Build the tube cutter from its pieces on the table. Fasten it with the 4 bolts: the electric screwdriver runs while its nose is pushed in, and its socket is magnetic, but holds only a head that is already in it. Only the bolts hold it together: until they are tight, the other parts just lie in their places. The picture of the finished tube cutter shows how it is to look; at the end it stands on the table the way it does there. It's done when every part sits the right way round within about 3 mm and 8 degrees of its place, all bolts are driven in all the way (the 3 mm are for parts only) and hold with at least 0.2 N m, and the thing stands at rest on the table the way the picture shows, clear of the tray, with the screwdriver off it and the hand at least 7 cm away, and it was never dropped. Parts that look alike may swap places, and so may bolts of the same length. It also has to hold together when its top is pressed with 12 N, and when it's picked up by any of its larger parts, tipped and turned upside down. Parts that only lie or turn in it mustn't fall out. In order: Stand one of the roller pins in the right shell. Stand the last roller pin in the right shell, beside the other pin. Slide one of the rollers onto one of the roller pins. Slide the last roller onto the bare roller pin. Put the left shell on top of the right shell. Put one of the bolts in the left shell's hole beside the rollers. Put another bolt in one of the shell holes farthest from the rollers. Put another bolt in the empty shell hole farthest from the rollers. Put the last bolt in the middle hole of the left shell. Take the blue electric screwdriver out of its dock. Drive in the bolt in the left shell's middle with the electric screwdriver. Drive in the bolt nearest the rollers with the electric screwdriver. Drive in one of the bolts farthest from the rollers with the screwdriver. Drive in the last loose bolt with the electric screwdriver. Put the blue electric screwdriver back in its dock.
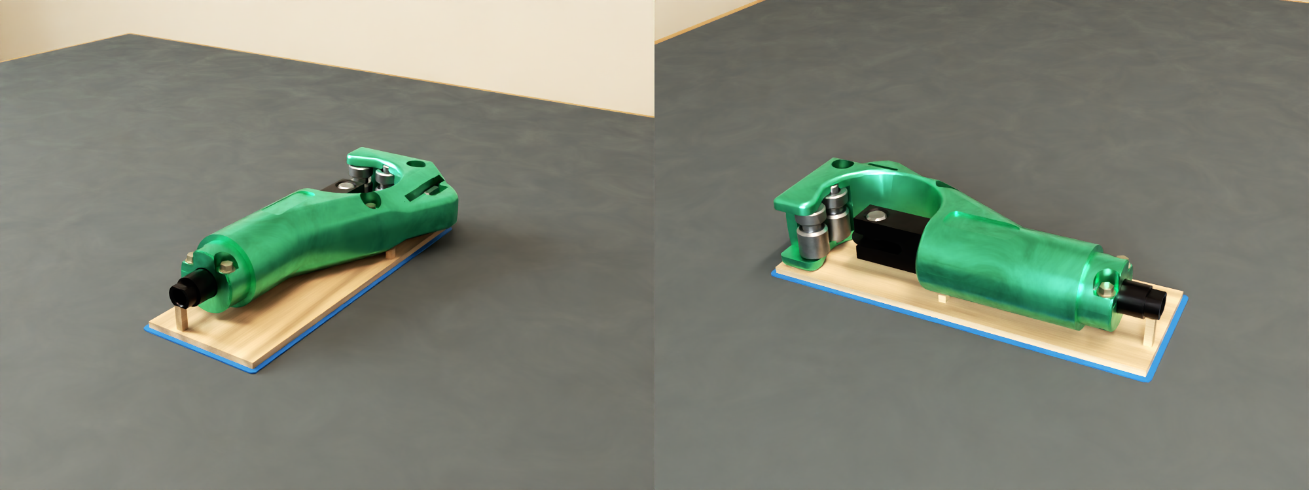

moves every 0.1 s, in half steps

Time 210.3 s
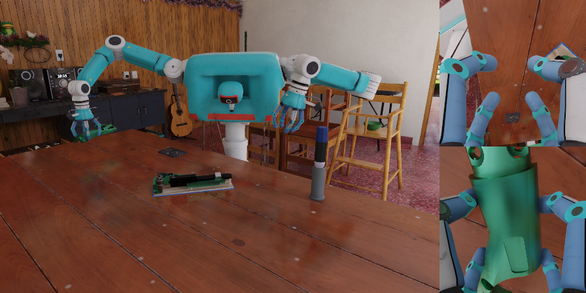C518 R348584587501600501447500585086t500453623i538500623m500552624r451500623e376489639 L556560507472596506507509401045t500529624i530500623m500470623r471500623e633529533

R582494447502470499500
R584494444501470498500
R584494444499470498500
R580494447501470498500
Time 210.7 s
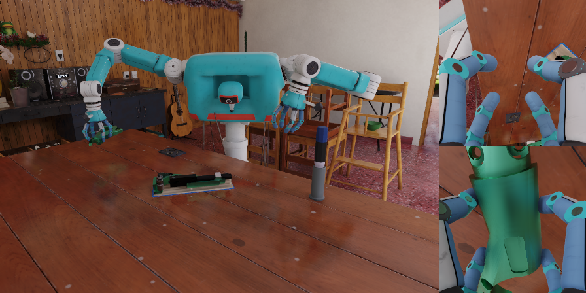C518 R366584575501600501429500570086t500453623i538500623m500552624r451500623e374493636 L556561507472596506507509401045t500529624i530500623m500470623r471500623e633529533

R578492446502470499500
R577492444502468499500e486536458
R579494443502468499500
R581494443500470500500
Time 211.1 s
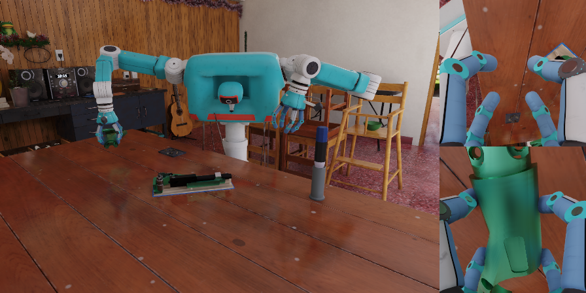C518 R383584562501600501414500551086t500453623i538500623m500552624r451500623e371502627 L556561507472596506507509401045t500529624i530500623m500470623r471500623e633529533

R580496447502470499500
R578494448502470499500
R580494447502470499500
R580494447500470500500
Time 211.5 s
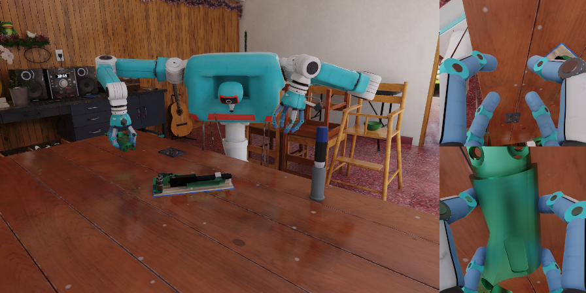C518 R401584550501600501404500530086t500453623i538500623m500552624r451500623e370512612 L556561507472596506507509401045t500529624i530500623m500470623r471500623e633529533

R582492445500470500500
R582490445502470499500
R583492442502468499500
R581494443501470502500
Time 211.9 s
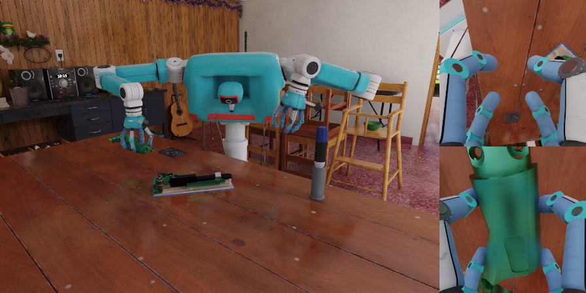C518 R419584537501600501400501506086t500453623i538500623m500552624r451500623e375521593 L556561507472596506507509401045t500529624i530500623m500470623r471500623e633529533

R580494445501470502500
R578492448502470499500
R579494450502470499500
R577494450500470500500
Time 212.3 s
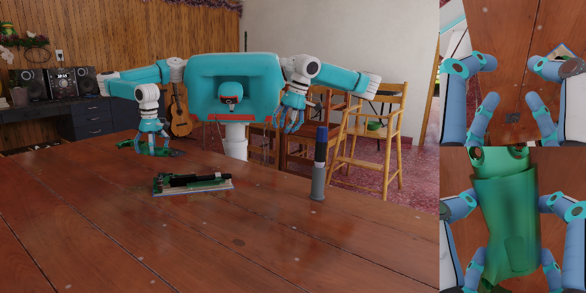C518 R437584525501600502402501482086t500453623i538500623m500552624r451500623e386527576 L556561507472596506507509401045t500529624i530500623m500470623r471500623e633529533

R577494448501470502500
R582494447501470502500
R582494447500470500500
R579492450500470500500m500466494
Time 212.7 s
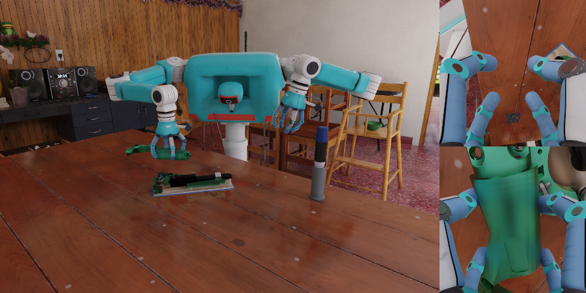C518 R454584513501600502409501460086t500453623i538500623m500552624r451500623e401529561 L556561506472596506507509401045t500529624i530500623m500470623r471500623e633529533

R579490450501470502500
R581494449499468502500
R579496450498470501500
R573494451500472500500
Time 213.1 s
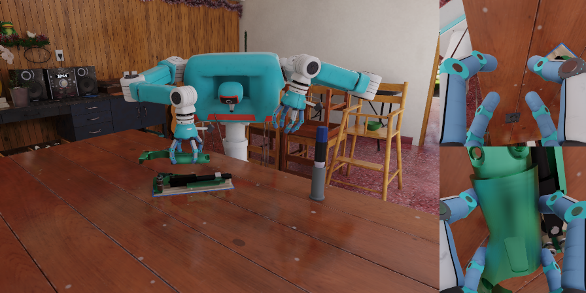C518 R472584501501600501421501439086t500453623i538500623m500552624r451500623e419528550 L556560506472596506507509401045t500529624i530500623m500470623r471500623e633529533

R559498460501478502500i468500488
R545506470499484502500
R527516484499490502500
R511522495
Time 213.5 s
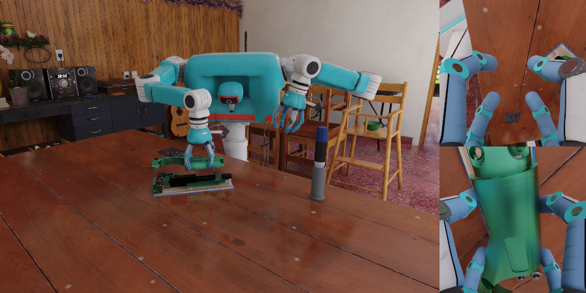C518 R482587494500600501430501429086t500453623i538500623m500552624r451500623e433528546 L556560507472596506507509401045t500529624i530500623m500470623r471500623e633529533

R504516499
hold
hold
R499494504499500502500
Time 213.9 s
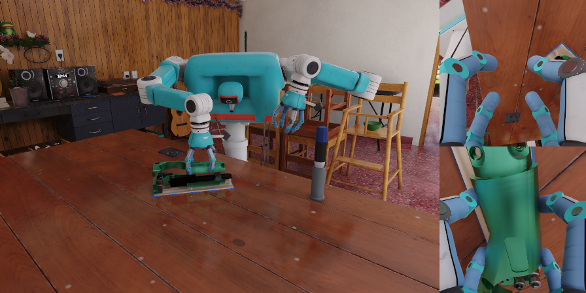C518 R483590493500600501430501429086t500453623i538500623m500552624r451500623e434530546 L556560507472596506507509401045t500529624i530500623m500470623r471500623e633529533

hold
R501494502
hold
hold
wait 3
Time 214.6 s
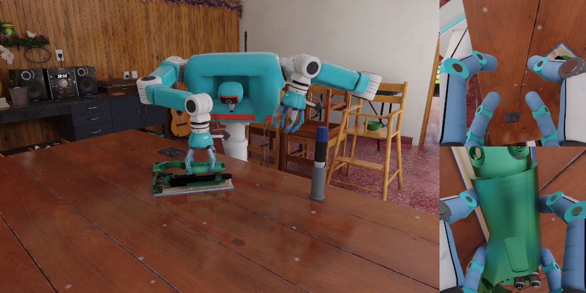C518 R483590493500600501430501428086t500453623i538500623m500552624r451500623e434530546 L556560507472596506507509401045t500529624i530500623m500470623r471500623e633529533

hold
hold
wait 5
R500496500499500504500
R500500500
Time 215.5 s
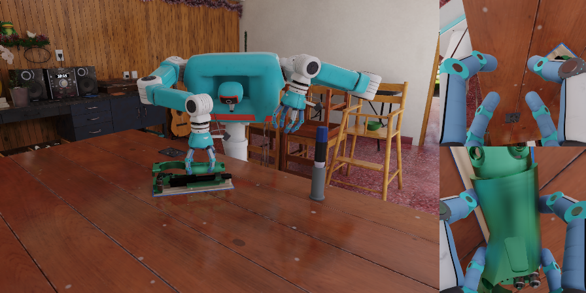C518 R483590493499600500430500428086t500453623i538500623m500552624r451500623e434530546 L556560507472596506507509401045t500529624i530500623m500470623r471500623e633529533

R500504500499500504500
R500506500
R501506502
R501506502
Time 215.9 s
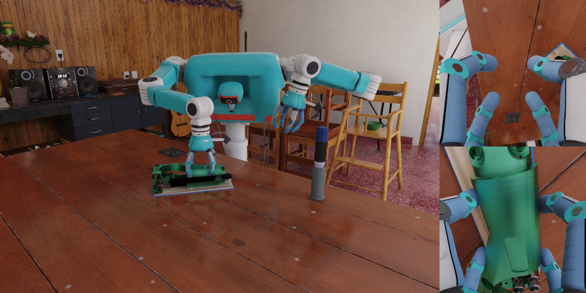C518 R483593493499600500430499428086t500453623i538500623m500552624r451500623e435531546 L556560507472596506507509401045t500529624i530500623m500470623r471500623e633529533

R499504502
R501504504
R499502504
R499498502
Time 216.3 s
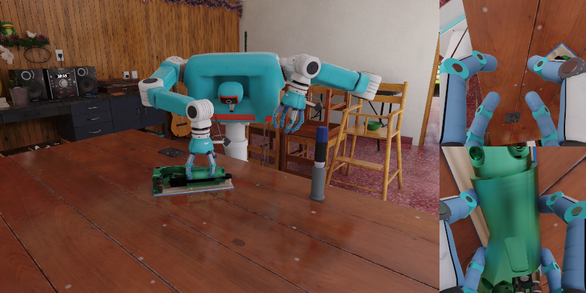C518 R482595493499600500430499428086t500453623i538500623m500552624r451500623e435532546 L556560507472596506507509401045t500529624i530500623m500470623r471500623e633529533

R498496501
R499496502
R501496504
hold
R502494501
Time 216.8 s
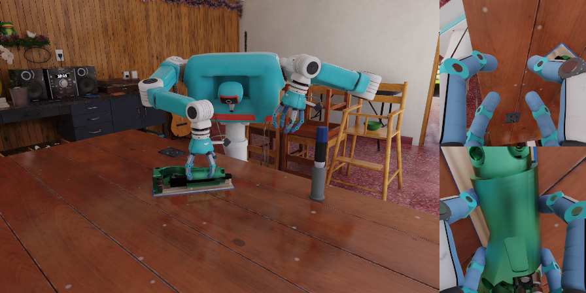C518 R482595493499600500430499429086t500453623i538500623m500552624r451500624e435532547 L556560507472596506507509401045t500529624i530500623m500470623r471500623e633529533

R502494499
R501494498
R498494501
hold
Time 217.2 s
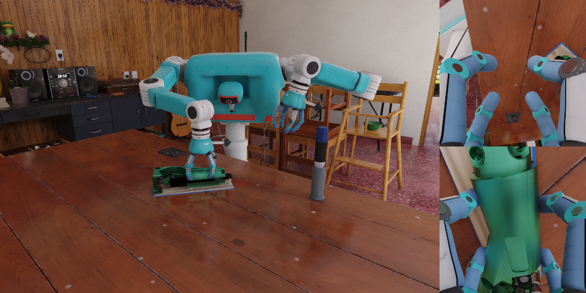C518 R483595493499600500430499429086t500453623i538500623m500552624r451500624e436532546 L556560507472596506507509401045t500529624i530500623m500470623r471500623e633529533

R497498505
hold
R501498504
hold
R502496501
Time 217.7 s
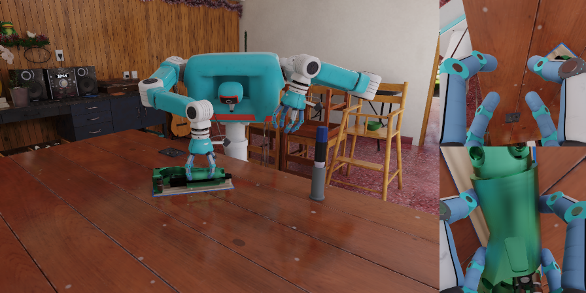C518 R482595493499600500430500429086t500453623i538500623m500552624r452500624e435532547 L556560507472596506507509401045t500529624i530500623m500470623r471500623e633529533

hold
R502498499
R498496501
R496494501
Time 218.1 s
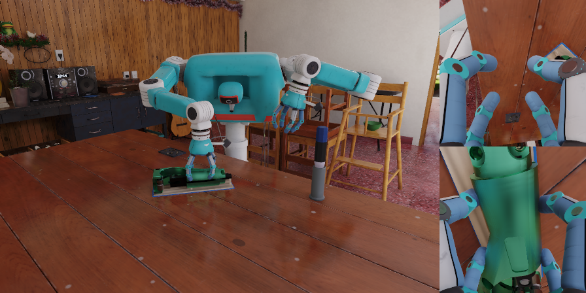C518 R483596493499600500430500428086t500453623i538500623m500552624r452500624e435533547 L556560507472596506507509401045t500529624i530500623m500470623r471500623e633529533

R499496502
hold
R499496502
R500496500
